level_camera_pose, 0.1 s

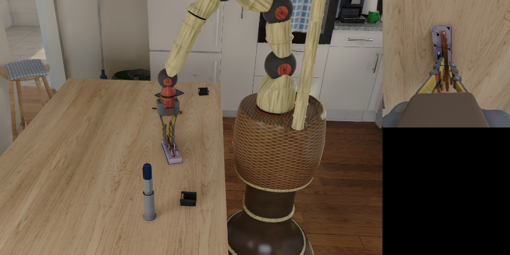R -90 869 1452, -1 100 0, -97 -1 -25, 10. Base. Camera 944, 1 49 87, 100 -1 0
R477717613499600500403499475010 B500500500

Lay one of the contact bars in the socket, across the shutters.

R477719613499600500403499475007
